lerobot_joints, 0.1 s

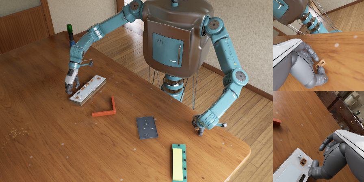R joints 53 49 -41 87 49 -62 19, 612 -341 80, 0 0 -100, 99 11 0, 19, tips 17 23 106, 17 70 108, 6 43 74. L joints 56 44 -49 64 90 -105 -125, 446 348 -1, -1 -1 -100, 74 67 -1, 10, tips 18 -29 106, 18 -65 108, 6 -43 74. Torso joints 255. Base. Camera 1385 584 1044, -64 -42 -64, -54 84 -1
{"right_j1.pos": 53.4, "right_j2.pos": 48.7, "right_j3.pos": -41.4, "right_j4.pos": 86.8, "right_j5.pos": 49.1, "right_j6.pos": -62.1, "right_j7.pos": 19.2, "right_grip.pos": 19, "right_thumb_x.pos": 16.9, "right_thumb_y.pos": 23.3, "right_thumb_z.pos": 106.3, "right_index_x.pos": 16.8, "right_index_y.pos": 70.4, "right_index_z.pos": 107.6, "right_middle_x.pos": 6.2, "right_middle_y.pos": 43.4, "right_middle_z.pos": 74.2, "left_j1.pos": 55.6, "left_j2.pos": 44.1, "left_j3.pos": -49.2, "left_j4.pos": 63.9, "left_j5.pos": 90.2, "left_j6.pos": -105.0, "left_j7.pos": -125.1, "left_grip.pos": 11, "left_thumb_x.pos": 17.6, "left_thumb_y.pos": -29.0, "left_thumb_z.pos": 106.3, "left_index_x.pos": 17.8, "left_index_y.pos": -65.2, "left_index_z.pos": 108.1, "left_middle_x.pos": 6.3, "left_middle_y.pos": -43.4, "left_middle_z.pos": 74.4, "t1.pos": 254.5, "forward.pos": 0.0, "left.pos": 0.0, "turn_left.pos": 0.0}

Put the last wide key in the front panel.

{"right_j1.pos": 53.5, "right_j2.pos": 48.7, "right_j3.pos": -41.4, "right_j4.pos": 86.8, "right_j5.pos": 49.1, "right_j6.pos": -62.2, "right_j7.pos": 19.2, "right_grip.pos": 19, "right_thumb_x.pos": 16.8, "right_thumb_y.pos": 23.1, "right_thumb_z.pos": 106.3, "right_index_x.pos": 16.7, "right_index_y.pos": 70.4, "right_index_z.pos": 107.6, "right_middle_x.pos": 6.1, "right_middle_y.pos": 43.7, "right_middle_z.pos": 73.4, "left_j1.pos": 55.5, "left_j2.pos": 44.1, "left_j3.pos": -49.2, "left_j4.pos": 63.8, "left_j5.pos": 90.2, "left_j6.pos": -104.9, "left_j7.pos": -125.1, "left_grip.pos": 11, "left_thumb_x.pos": 17.6, "left_thumb_y.pos": -29.1, "left_thumb_z.pos": 106.4, "left_index_x.pos": 17.8, "left_index_y.pos": -64.7, "left_index_z.pos": 107.3, "left_middle_x.pos": 6.3, "left_middle_y.pos": -43.4, "left_middle_z.pos": 74.6, "t1.pos": 254.6, "forward.pos": -0.1, "left.pos": -0.1, "turn_left.pos": 0.0}
